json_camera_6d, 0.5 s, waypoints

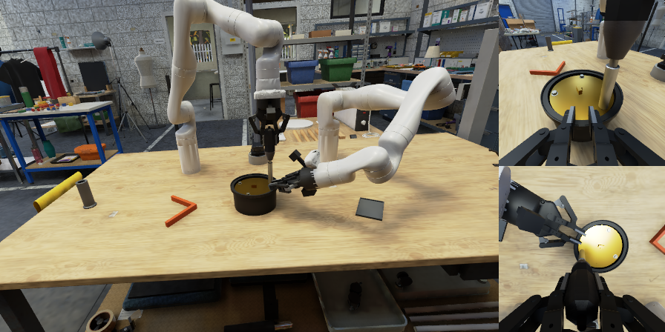R 67 -92 847, 6 92 40, -100 6 1, 33. L 93 61 856, -79 21 58, 48 -38 79, 20. Camera 501, -7 -92 -40
{"right": {"position": [0.067, -0.092, 0.847], "rotation": [0.008, 0.398, -0.917, -0.998, 0.055, 0.015], "gripper": 0.033}, "left": {"position": [0.093, 0.061, 0.856], "rotation": [-0.381, -0.904, -0.196, 0.483, -0.375, 0.791], "gripper": 0.020}}

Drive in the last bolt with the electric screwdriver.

{"right": {"position": [0.066, -0.083, 0.851], "rotation": [0.007, 0.396, -0.918, -0.998, 0.062, 0.019], "gripper": 0.024}, "left": {"position": [0.094, 0.066, 0.858], "rotation": [-0.388, -0.901, -0.192, 0.482, -0.376, 0.791], "gripper": 0.020}}
